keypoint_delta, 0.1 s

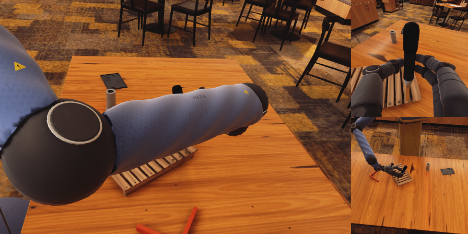R 73 533 770, -44 47 77, 87 0 49, 23, tips 0 -23 176, 15 22 178, -15 22 178. Base. Camera 708, 6 58 81, 100 -10 0

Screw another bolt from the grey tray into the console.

R500495501514501507488500492t500521492i500482493m500482494
